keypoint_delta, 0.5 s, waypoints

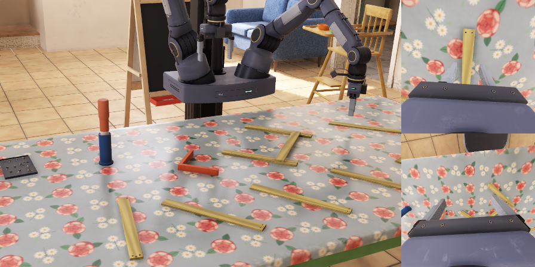R 62 403 1862, 0 100 0, 91 0 41, 110. L 615 621 1917, 0 100 0, 35 0 94, 52. Base. Camera 1446, 1 36 93, 100 -2 0

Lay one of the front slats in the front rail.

R500500500 L505526500497501501501501500
